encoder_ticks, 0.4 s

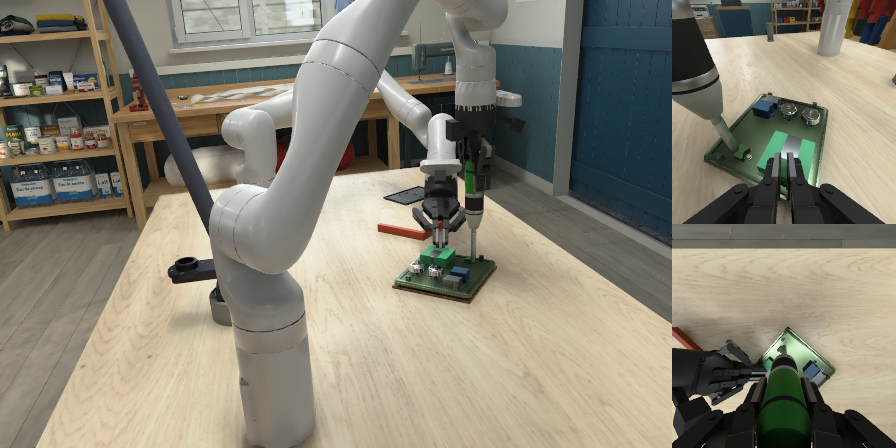R joints 34 41 -15 69 11 71 -49, 484 50 957, 1 0 -100, 0 -100 0, 37. L joints -40 81 -65 101 17 45 95, 436 114 817, -28 -79 -54, -94 34 0, 6. Camera 71 -945 1265, 12 93 -34, 99 -16 -7
2436,2514,1877,2833,2168,2853,1491,37,1597,2973,1307,3195,2239,2561,3134,6

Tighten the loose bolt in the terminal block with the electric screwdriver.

2434,2516,1876,2840,2167,2844,1491,28,1598,2974,1311,3196,2243,2556,3134,8
